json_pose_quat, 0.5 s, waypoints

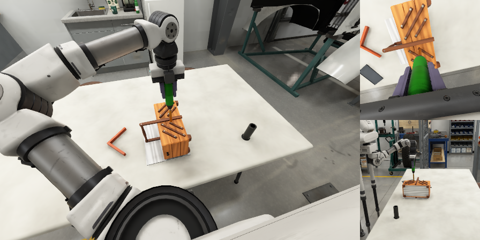R 667 -96 332, 0 0 -100, -2 -100 0, 33. Base. Head -16 49. Camera 245 -21 670, 63 -18 -76, -27 -96 0
{"arm": {"position": [0.667, -0.096, 0.332], "rotation": [0.001, 1.000, -0.009, -0.002], "gripper": 0.033}, "base": [0.000, 0.000, 0.000], "head": [-0.277, 0.857]}

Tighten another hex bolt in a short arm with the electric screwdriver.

{"arm": {"position": [0.666, -0.095, 0.329], "gripper": 0.023}, "head": [-0.276, 0.857]}
